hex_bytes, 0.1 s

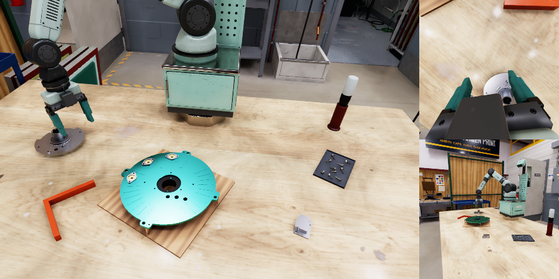R -399 494 677, 15 99 -6, -65 5 -76, 80. Camera 600, 2 62 78, 100 -3 0

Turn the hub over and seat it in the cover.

7168537C97E583181024E
